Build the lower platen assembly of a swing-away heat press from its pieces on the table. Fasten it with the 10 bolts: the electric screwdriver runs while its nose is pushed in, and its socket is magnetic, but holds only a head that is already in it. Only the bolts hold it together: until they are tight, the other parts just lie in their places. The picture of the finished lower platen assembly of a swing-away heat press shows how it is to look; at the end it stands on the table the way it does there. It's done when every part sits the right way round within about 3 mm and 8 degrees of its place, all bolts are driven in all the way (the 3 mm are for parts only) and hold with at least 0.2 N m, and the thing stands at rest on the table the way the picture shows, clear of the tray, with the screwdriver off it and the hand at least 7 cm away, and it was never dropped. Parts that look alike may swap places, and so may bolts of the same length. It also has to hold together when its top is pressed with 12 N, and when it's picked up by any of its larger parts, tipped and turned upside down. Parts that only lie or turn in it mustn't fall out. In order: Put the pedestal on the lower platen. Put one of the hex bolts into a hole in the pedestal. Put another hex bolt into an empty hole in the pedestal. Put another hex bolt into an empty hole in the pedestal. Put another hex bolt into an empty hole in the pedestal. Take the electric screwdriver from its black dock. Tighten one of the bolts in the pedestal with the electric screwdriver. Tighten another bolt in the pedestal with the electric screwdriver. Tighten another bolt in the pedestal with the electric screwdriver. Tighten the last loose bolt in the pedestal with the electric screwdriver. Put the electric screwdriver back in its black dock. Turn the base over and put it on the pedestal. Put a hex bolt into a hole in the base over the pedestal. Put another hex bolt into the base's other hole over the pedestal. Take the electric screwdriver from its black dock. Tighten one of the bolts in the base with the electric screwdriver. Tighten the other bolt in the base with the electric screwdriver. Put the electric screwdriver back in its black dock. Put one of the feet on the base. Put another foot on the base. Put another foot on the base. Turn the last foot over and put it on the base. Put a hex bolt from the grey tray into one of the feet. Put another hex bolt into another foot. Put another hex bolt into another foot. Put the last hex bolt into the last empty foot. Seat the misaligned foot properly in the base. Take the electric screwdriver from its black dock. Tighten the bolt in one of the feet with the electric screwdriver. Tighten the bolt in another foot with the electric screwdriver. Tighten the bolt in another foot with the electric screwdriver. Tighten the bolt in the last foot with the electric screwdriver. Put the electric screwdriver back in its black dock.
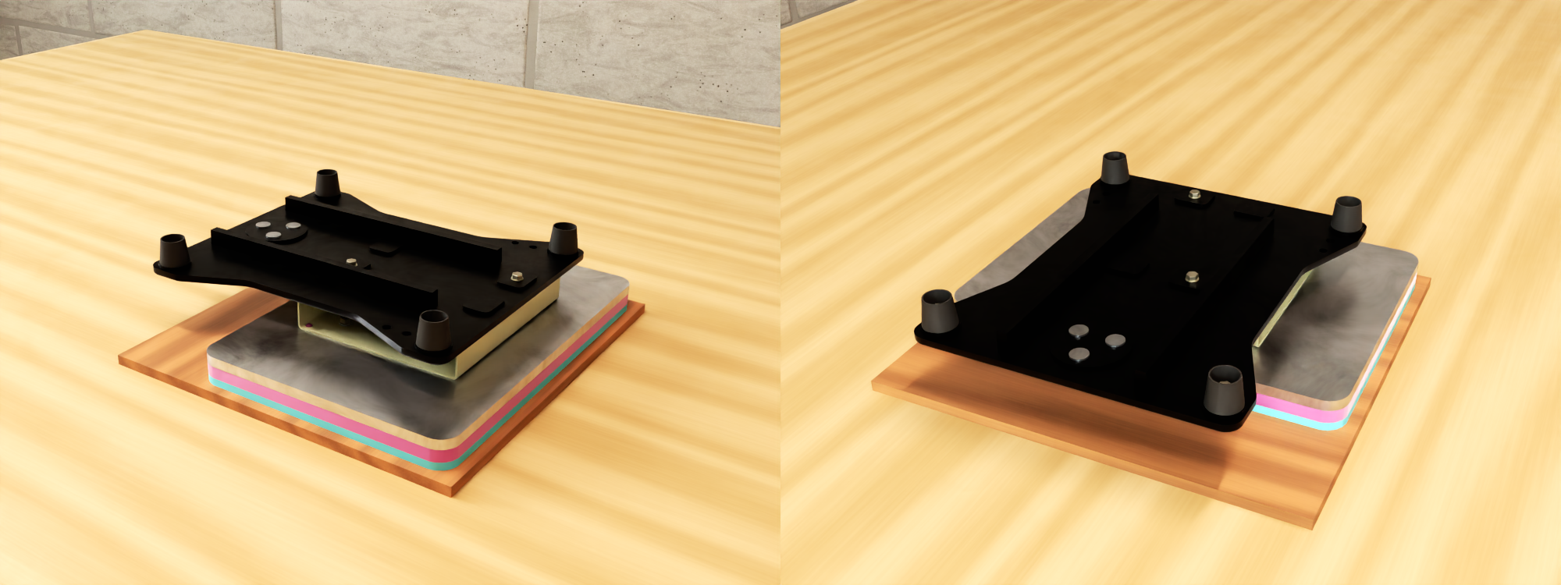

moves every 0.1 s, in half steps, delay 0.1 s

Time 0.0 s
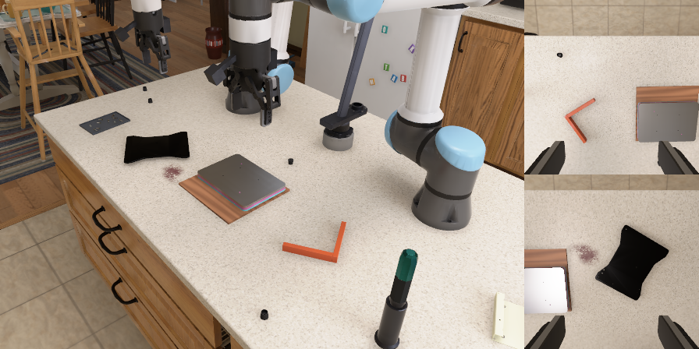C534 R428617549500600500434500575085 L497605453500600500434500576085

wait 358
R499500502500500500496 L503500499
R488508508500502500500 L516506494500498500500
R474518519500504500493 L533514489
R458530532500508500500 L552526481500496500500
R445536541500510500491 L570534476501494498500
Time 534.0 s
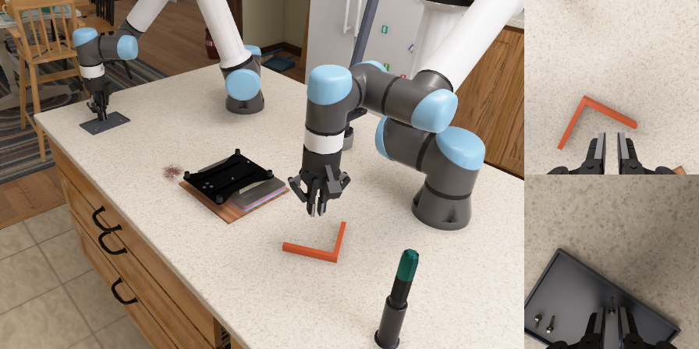C534 R359687610500600500514500599013 L532652438499600500402499481011

R500502500500500500487
hold
hold
hold
hold
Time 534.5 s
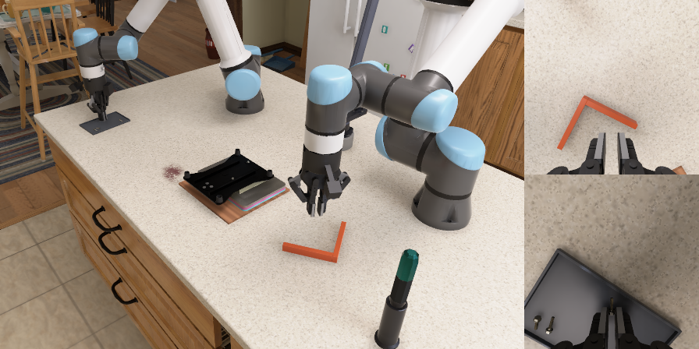C534 R359687610500600500514500599006 L532652438499600500402499481011

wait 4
R503498497
R510496491
R515496487
R514498489
R507502494
R503504497500500500514
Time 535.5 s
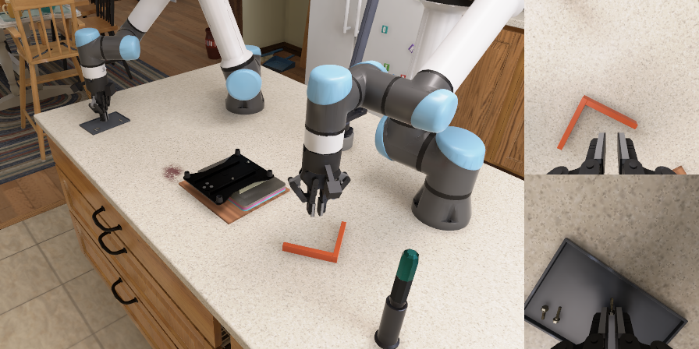C534 R362687607500600501514499599006 L532652438499600500402499481011

R503504499500500500506
hold
R500500500
hold
hold
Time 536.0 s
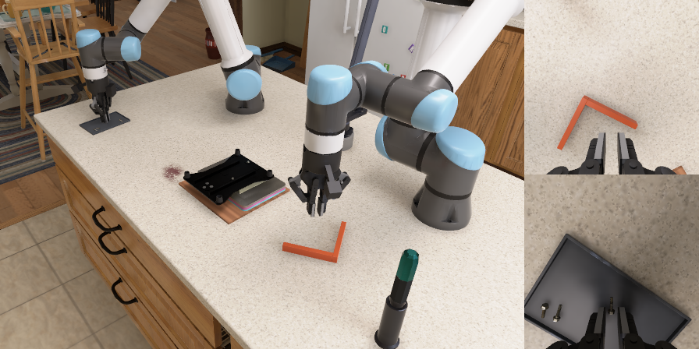C534 R362687607500600501514499599012 L532652438499600500402499481011

hold
R498492499
R496482500500500500503
R488476501
R479480504501500498493
R476484505
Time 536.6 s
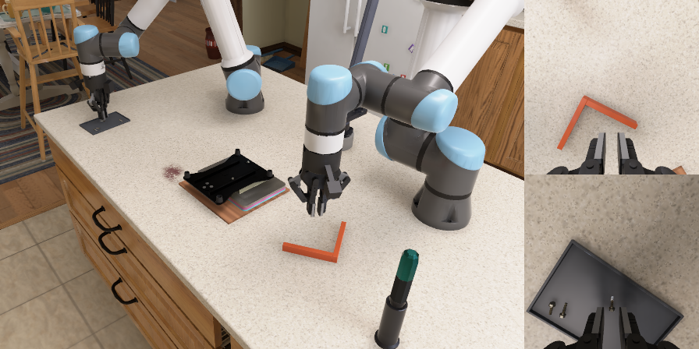C534 R361683607500600501514499599015 L532652438499600500402499481011

R481490503
R487494501
hold
hold
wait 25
R500504500500502500500
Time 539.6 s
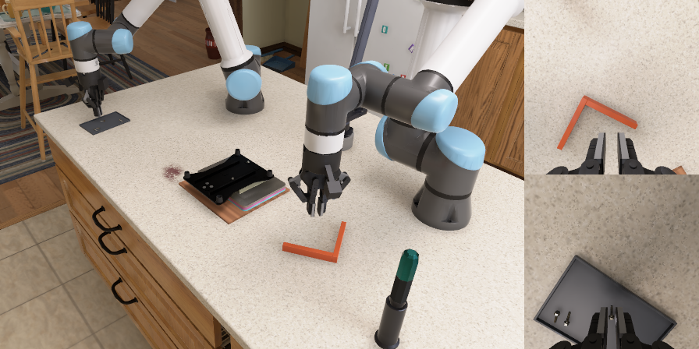C534 R357681608501600501514499599008 L532652438499600500402499481011

R500516500500504500500
R500524500
R500522500499502502500
R500516500
R500512500
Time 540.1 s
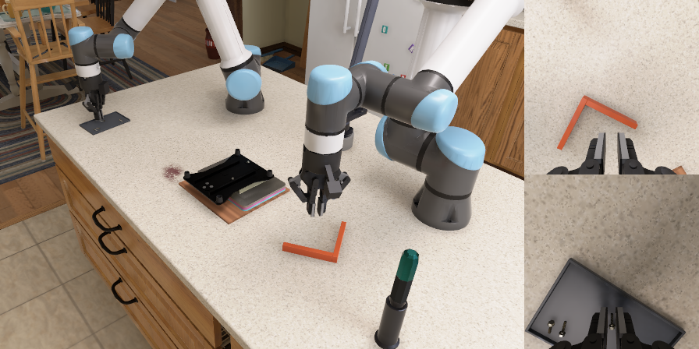C534 R357686608500600501516499599008 L532652438499600500402499481011

R499506502
R499504502
R500502500
hold
hold
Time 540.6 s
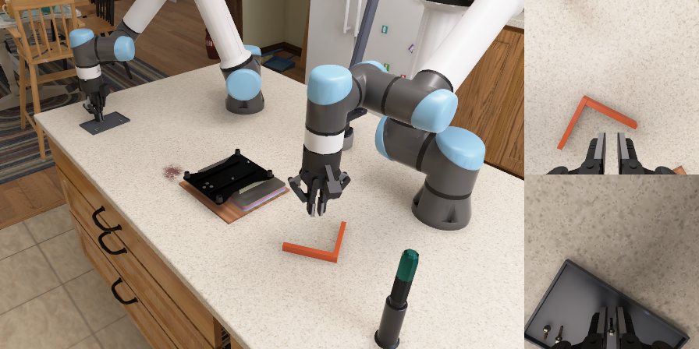C534 R357687608500600500516500599008 L532652438499600500402499481011

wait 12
R500500500500500500492
L495500502500506500500
L489498506500514500500
L480498511500522500500
L474496515500528500500
